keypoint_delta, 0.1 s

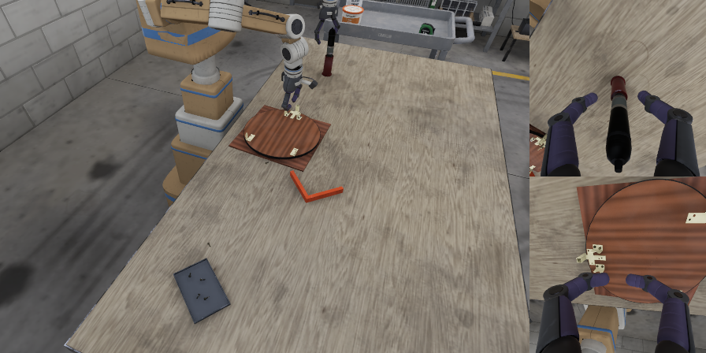R 104 706 1064, 3 98 19, -48 18 -86, 21, tips 0 -19 130, 0 19 130. L 287 665 1538, 4 100 -1, 88 -3 47, 60, tips 0 38 146, 0 -38 147. Base. Camera 824, 1 71 70, 100 -1 0

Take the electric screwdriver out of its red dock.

R500499500502500503497502496t500499501i500500500 L508507479496498497511500506t500495500i500505500
